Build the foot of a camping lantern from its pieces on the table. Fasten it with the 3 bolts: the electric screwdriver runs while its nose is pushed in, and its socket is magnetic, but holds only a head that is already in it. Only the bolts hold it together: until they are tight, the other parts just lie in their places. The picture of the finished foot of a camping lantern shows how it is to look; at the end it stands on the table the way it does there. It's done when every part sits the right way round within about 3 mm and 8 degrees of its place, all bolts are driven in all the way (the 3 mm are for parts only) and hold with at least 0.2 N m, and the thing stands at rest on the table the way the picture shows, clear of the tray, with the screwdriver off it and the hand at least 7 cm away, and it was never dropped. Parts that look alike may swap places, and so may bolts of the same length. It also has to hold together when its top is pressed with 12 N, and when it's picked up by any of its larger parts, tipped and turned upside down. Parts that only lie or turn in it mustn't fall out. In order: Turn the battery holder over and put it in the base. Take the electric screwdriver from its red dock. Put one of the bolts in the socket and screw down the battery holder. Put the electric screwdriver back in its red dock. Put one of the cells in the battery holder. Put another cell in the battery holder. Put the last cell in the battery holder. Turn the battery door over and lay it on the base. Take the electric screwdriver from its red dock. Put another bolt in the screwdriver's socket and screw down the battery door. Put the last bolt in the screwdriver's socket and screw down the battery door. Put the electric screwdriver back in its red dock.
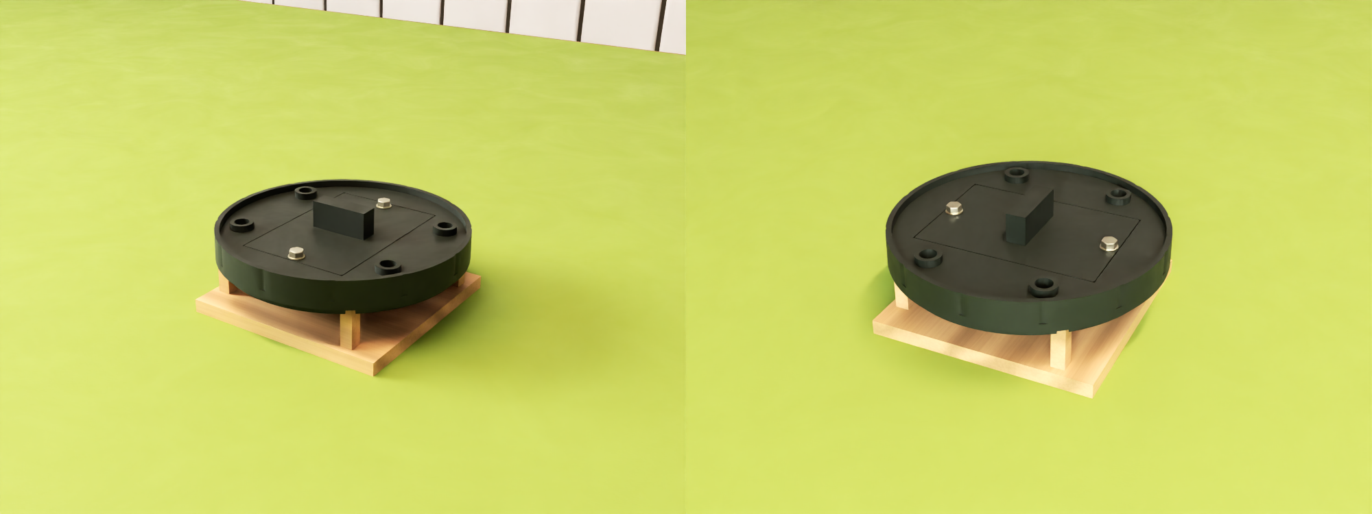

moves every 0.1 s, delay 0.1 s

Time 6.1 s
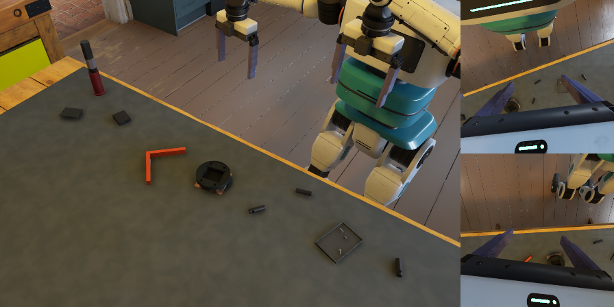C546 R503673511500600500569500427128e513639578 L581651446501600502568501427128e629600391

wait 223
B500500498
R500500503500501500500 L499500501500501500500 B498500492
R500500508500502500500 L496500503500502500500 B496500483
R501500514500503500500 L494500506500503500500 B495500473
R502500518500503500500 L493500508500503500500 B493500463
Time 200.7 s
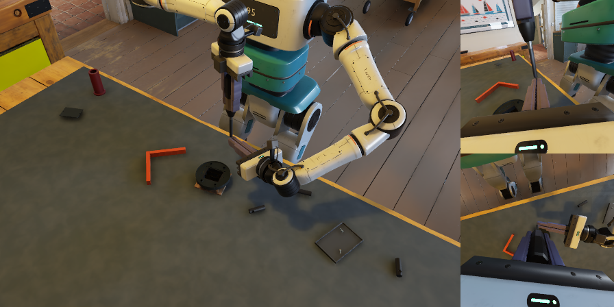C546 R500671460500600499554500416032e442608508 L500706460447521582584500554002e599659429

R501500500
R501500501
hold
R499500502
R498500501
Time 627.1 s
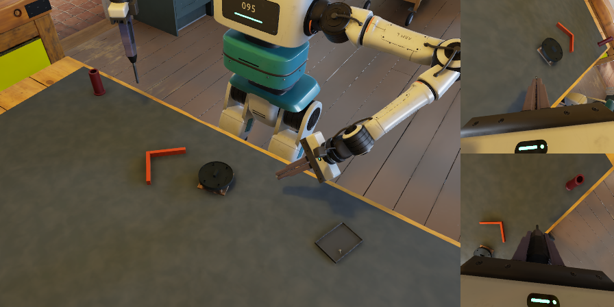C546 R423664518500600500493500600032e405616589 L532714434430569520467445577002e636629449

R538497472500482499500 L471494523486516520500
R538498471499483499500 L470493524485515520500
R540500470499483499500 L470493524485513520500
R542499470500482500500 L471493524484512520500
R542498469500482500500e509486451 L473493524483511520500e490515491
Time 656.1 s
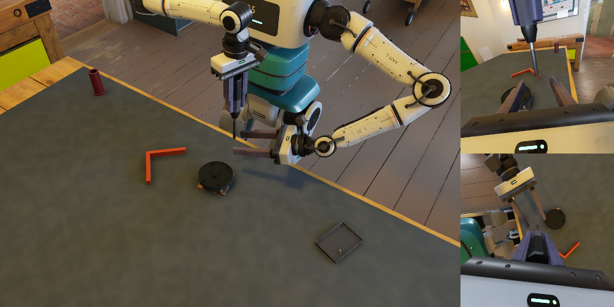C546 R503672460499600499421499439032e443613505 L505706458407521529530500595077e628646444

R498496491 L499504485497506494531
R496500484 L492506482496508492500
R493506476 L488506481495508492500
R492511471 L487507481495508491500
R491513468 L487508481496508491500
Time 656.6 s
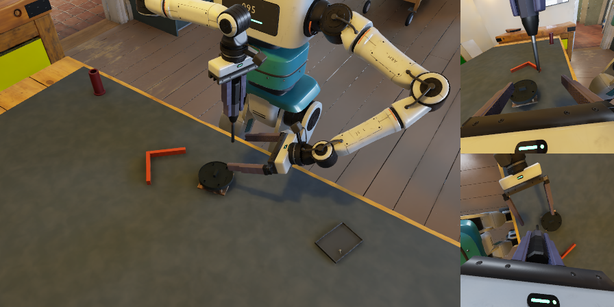C546 R500673451499600499421499439032e447614503 L503709448415536539543503590128e621646438

R491514470499500499500 L488507480496508491500
R492514478 L489507479496508491500
R495514486 L490508481496508492500
R498515493 L489509487496507493500
R499516497 L486513494497505494500
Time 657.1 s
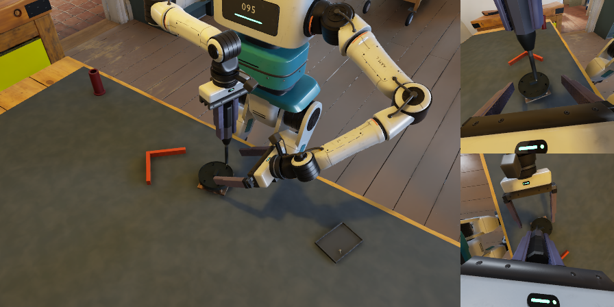C546 R496681439500600499421500439032e451619500 L496714437429551548557501582128e606648429

R499516500 L483517502498503497500
R499514500 L483520508
R500510500 L484521510e483509497
R500506500 L486519509
L489514508
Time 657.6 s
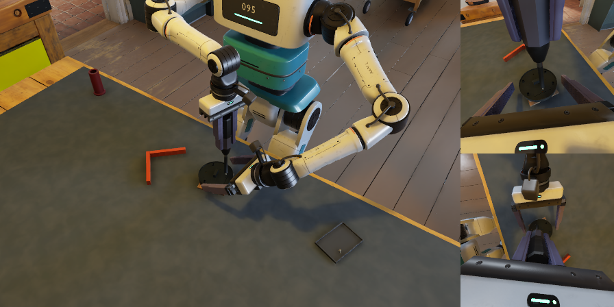C546 R496689439500600499421499439032e451623500 L488724440434555550561501579128e595653427

L494510507
hold
L499501500
hold
L500499500500500500460
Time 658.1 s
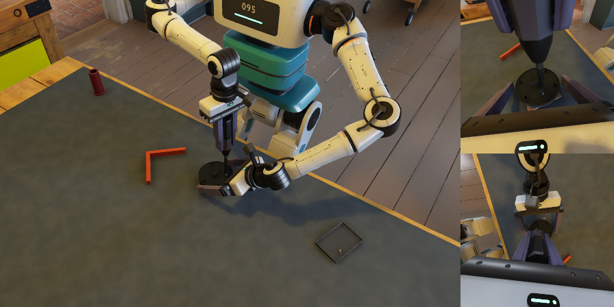C546 R496689438500600499421499439032e451623500 L485727442433555550560501580128e594655427

L500499500500500500460
L500500500500500500460
hold
L500500501500500500460
L500500500500500500490
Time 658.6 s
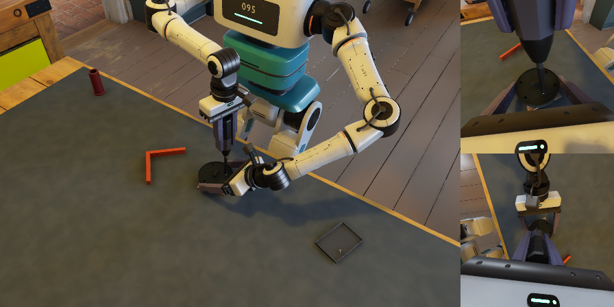C546 R496689438500600499421499439032e451623500 L485727442433555550561501580109e594654427

L500500500500500500490
L500500500500500500490
hold
hold
hold
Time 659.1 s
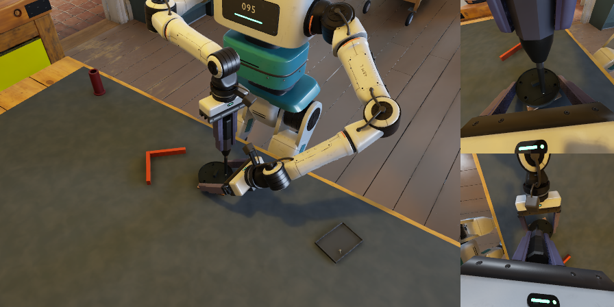C546 R496689438500600499421499439032e451623500 L485727442433555550561501580109e594655427

hold
hold
hold
hold
hold
hold
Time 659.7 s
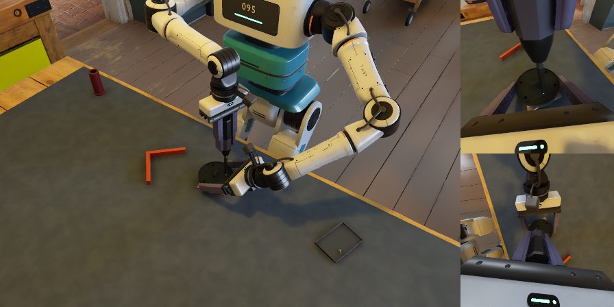C546 R496689438500600499421499439032e451623500 L485727442433555550561501580109e594655427

hold
hold
hold
hold
hold
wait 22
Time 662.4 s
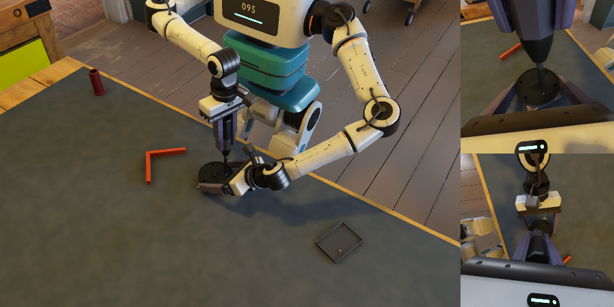C546 R496689438500600499421499439032e451623500 L485727442433555550561501580109e594655427

hold
hold
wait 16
R500500500
R500501500
R499502499
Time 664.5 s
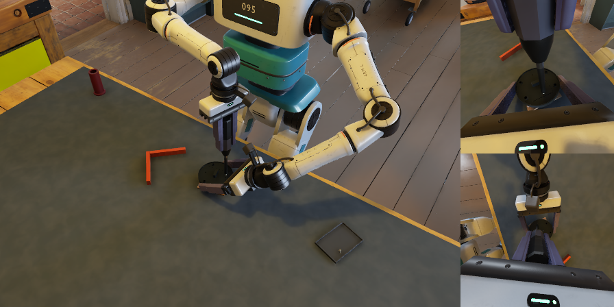C546 R496690438500600499421499439032e451623500 L485727442433555550561501580109e594655427

R499502499
hold
hold
hold
hold
hold
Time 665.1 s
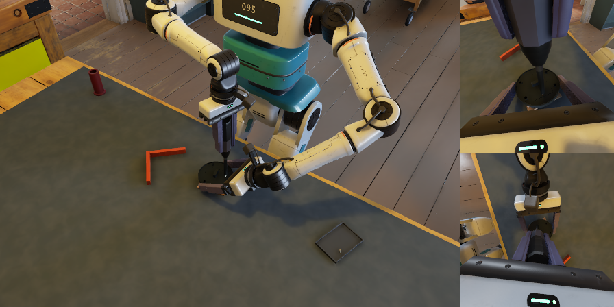C546 R496691438500600499421499439032e451624500 L485727442433555550561501580109e594655427

hold
hold
hold
hold
hold
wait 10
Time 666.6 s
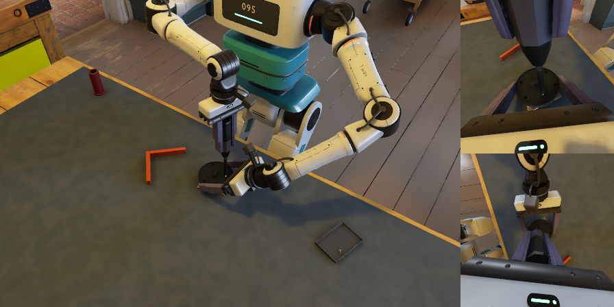C546 R496691438500600499421499439032e451624500 L485727442433555550561501580109e594655427

hold
hold
R500501500
R500503500
R501503500
R501502500
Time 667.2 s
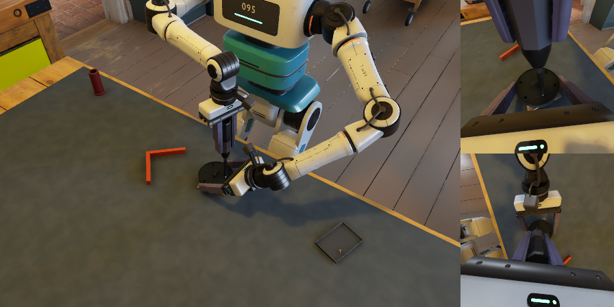C546 R496692438500600498421499439032e451624500 L485727442433555550561501580109e594655427

R500501500
R500501500501500500500
hold
hold
hold
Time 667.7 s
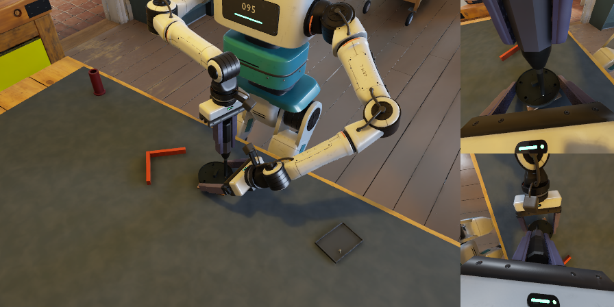C546 R496692438500600499421499439032e452624500 L485727442433555550561501580109e594655427

R500500500500500500500
R500499499
R501499499
R501499500
R501498501
R500498501
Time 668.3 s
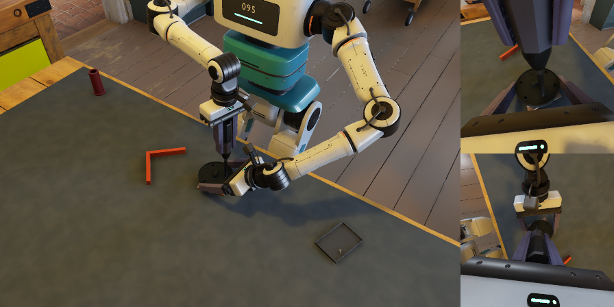C546 R496692438500600499421499439032e452624499 L485727442433555550561501580109e594655427

R499499501
hold
R499499500
R499499499
R500499498
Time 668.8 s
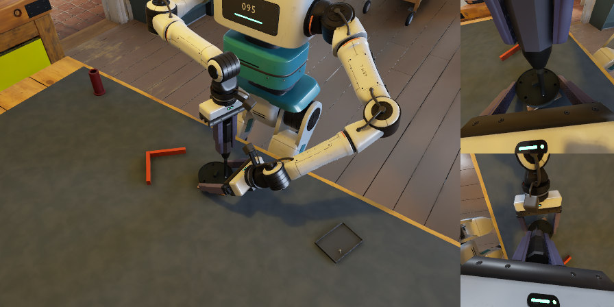C546 R496692438500600499421499439032e451624500 L485727442433555550561501580109e594655427

hold
R501499499
R502499500
hold
R501499501
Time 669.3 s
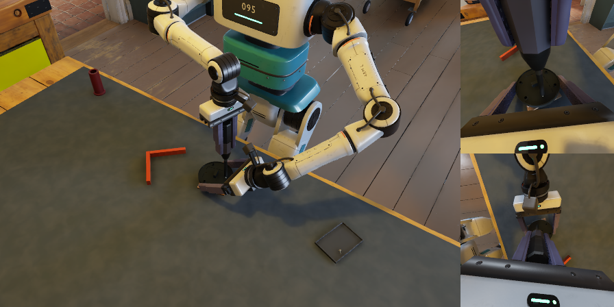C546 R496692438500600499421499439032e452624499 L485727442433555550561501580109e594655427

R501499502
R500499502
R499499502
R498499501
R498500500
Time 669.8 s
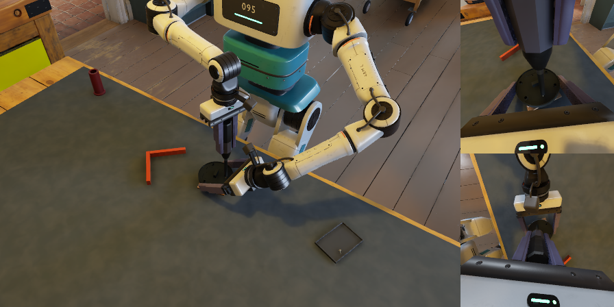C546 R496692438500600498421499439032e451624500 L485727442433555550561501580109e594655427

R498500499
R500499498
R501499498
hold
R501499501
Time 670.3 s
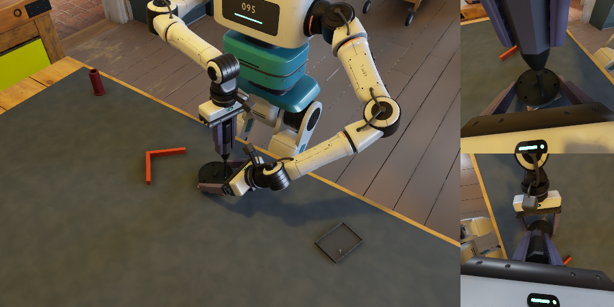C546 R496692438500600499421500439032e452625499 L485727442433555550561501580109e594655427

hold
R500499500
hold
R500500500
hold
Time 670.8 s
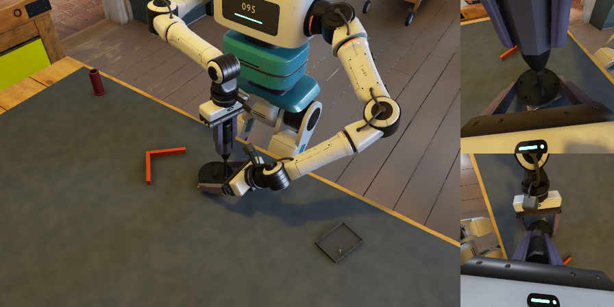C546 R496692438500600499421499439032e452625499 L485727442433555550561501580109e594655427

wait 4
R500501500
R500503500
R500503500
R500504500
hold
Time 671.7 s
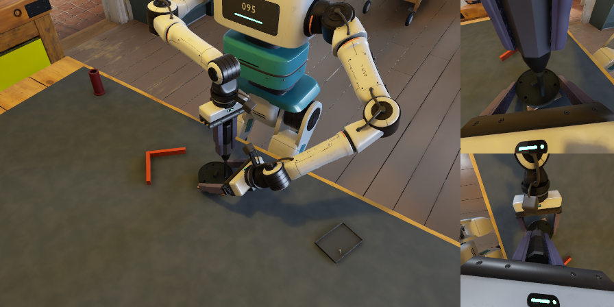C546 R496693438500600499421499439032e452625499 L485727442433555550561501580109e594655427

hold
R500504500
hold
hold
R500503500
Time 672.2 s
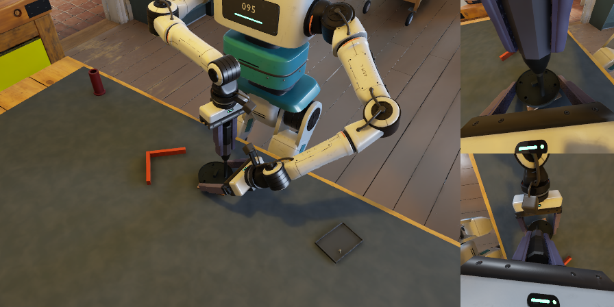C546 R496694438500600499421499439032e452625499 L485727442433555550561501580109e594655427

R500504500
hold
R500504500
hold
R500504500
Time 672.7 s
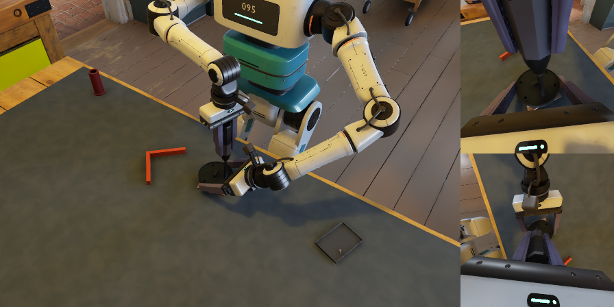C546 R496694438500600499421499439032e452625499 L485727442433555550561501580109e594655427

hold
R500504500
hold
R500505500
hold
